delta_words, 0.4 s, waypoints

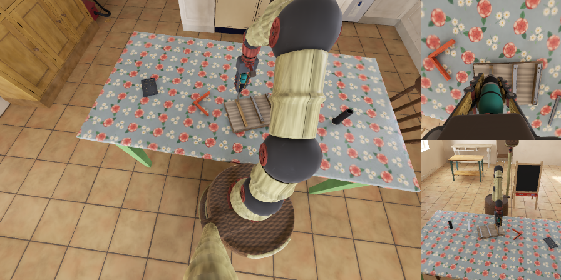R 171 704 639, -1 100 1, 97 1 24, 34. Base. Camera 1632, 0 91 40, 100 0 0

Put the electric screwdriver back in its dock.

R right 1 down 1 tipright 1 close 34 B500500500
